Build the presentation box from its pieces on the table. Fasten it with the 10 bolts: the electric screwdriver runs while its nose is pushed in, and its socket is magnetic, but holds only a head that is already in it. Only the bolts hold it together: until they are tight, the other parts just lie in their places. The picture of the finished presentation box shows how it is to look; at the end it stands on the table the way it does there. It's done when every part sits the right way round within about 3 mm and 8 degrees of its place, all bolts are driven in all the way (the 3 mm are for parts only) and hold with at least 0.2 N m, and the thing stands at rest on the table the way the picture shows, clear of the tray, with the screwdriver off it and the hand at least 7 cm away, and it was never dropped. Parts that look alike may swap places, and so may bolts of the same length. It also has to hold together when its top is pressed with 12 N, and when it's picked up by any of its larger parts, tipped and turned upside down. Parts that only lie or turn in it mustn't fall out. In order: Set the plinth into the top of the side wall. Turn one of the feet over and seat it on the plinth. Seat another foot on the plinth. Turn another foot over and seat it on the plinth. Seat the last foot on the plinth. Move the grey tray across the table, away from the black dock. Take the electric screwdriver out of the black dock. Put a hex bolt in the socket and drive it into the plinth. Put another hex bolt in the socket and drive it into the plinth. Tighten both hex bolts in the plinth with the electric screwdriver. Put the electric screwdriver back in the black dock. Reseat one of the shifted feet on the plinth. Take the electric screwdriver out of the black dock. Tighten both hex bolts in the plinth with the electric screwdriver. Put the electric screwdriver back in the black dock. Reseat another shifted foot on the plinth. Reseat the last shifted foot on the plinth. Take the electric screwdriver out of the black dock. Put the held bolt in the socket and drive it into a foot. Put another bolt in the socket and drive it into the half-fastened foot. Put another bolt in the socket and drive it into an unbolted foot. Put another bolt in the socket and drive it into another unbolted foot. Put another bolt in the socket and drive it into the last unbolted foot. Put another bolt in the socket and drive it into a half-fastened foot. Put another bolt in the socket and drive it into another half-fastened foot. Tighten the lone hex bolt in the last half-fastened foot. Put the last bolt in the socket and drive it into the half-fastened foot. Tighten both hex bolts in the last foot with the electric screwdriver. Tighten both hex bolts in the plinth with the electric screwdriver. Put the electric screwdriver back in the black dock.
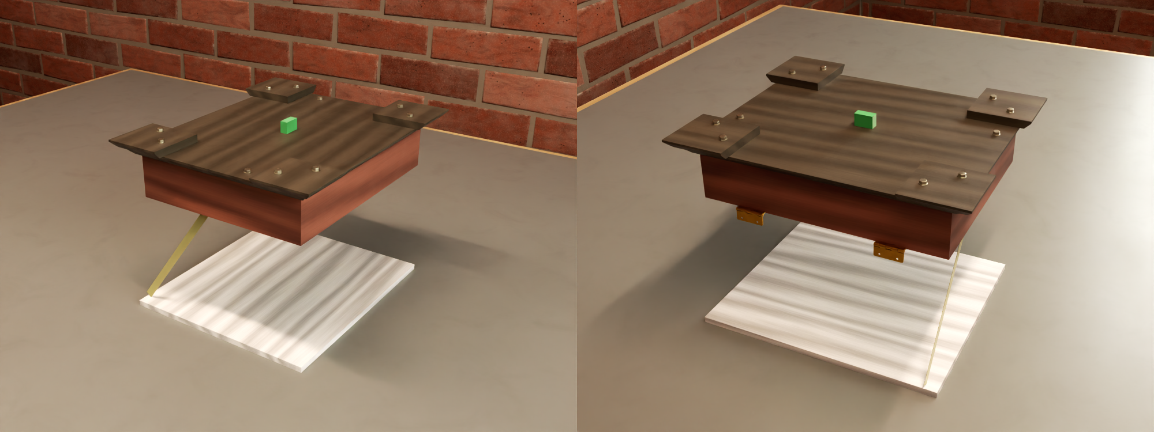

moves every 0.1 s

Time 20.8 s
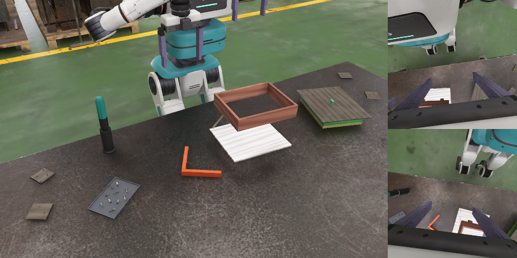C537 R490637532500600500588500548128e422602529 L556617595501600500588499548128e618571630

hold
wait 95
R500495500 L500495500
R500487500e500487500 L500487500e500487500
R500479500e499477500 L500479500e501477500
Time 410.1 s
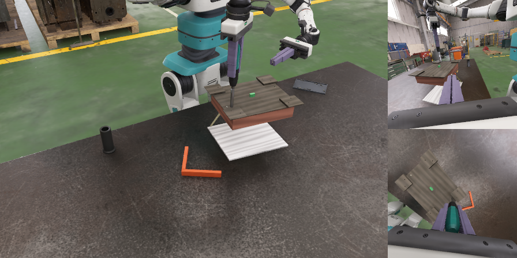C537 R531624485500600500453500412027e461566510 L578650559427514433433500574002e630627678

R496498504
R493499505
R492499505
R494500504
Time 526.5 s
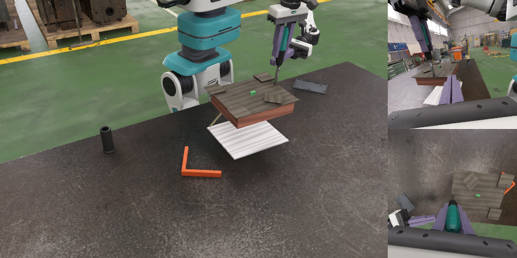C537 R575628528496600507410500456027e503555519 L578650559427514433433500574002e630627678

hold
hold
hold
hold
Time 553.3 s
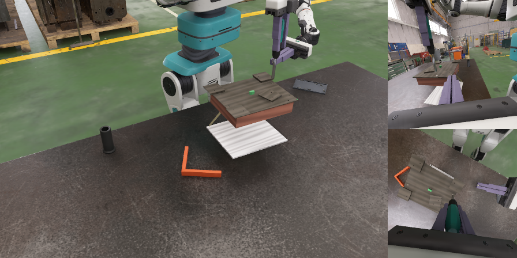C537 R574622528505600494569500572027e499565513 L578650559427514433433500574002e630627678

hold
hold
hold
hold
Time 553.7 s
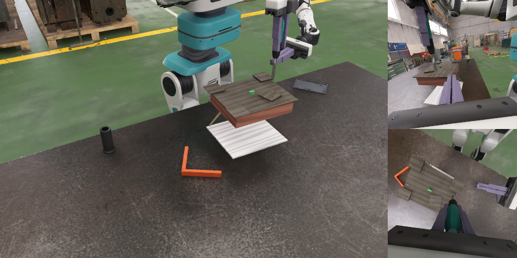C537 R574622528505600494569500572027e499565513 L578650559427514433433500574002e630627678

hold
hold
hold
hold
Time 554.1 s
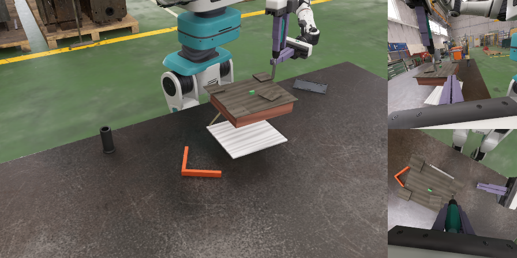C537 R574622528505600494569500572027e499565513 L578650559427514433433500574002e630627678

hold
hold
hold
hold
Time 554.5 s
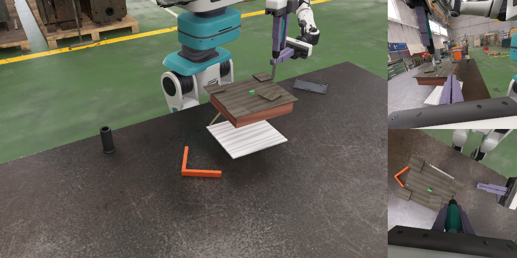C537 R574622528505600494569500572027e499565513 L578650559427514433433500574002e630627678

hold
hold
hold
hold
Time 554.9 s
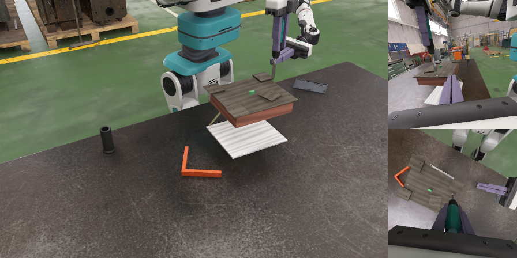C537 R574622528505600494569500572027e499565513 L578650559427514433433500574002e630627678

hold
hold
hold
hold
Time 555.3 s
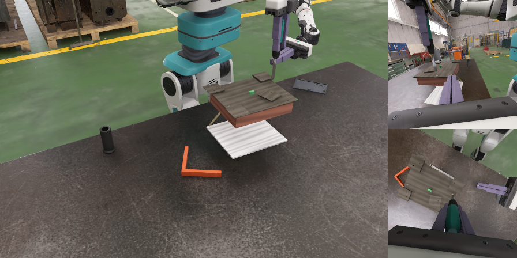C537 R574622528505600494569500572027e499565513 L578650559427514433433500574002e630627678

hold
hold
hold
hold
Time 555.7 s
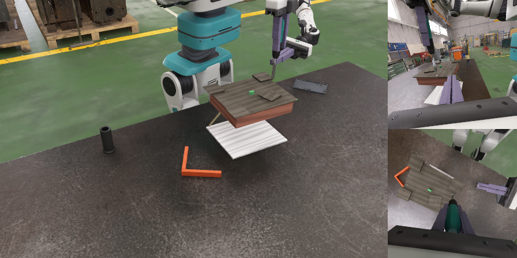C537 R574622528505600494569500572027e499565513 L578650559427514433433500574002e630627678

hold
hold
hold
hold
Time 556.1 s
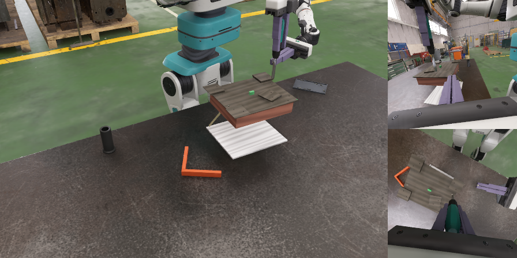C537 R574622528505600494569500572027e499565513 L578650559427514433433500574002e630627678

hold
hold
hold
hold
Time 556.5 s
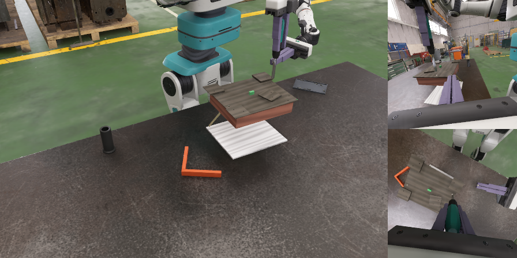C537 R574622528505600494569500572027e499565513 L578650559427514433433500574002e630627678

hold
hold
hold
hold
